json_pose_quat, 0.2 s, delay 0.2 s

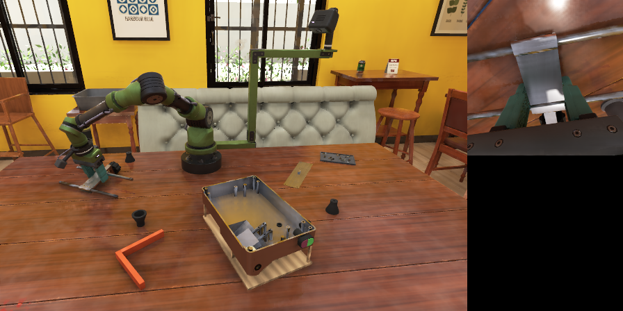R 113 -384 30, -24 11 -96, -45 -89 1, 48. Camera 1075 -5 535, -90 12 -42, 13 99 1
{"arm": {"position": [0.113, -0.384, 0.030], "rotation": [0.025, -0.964, 0.231, 0.132], "gripper": 0.048}}

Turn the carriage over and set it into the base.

{"arm": {"position": [0.114, -0.385, 0.042], "gripper": 0.038}}
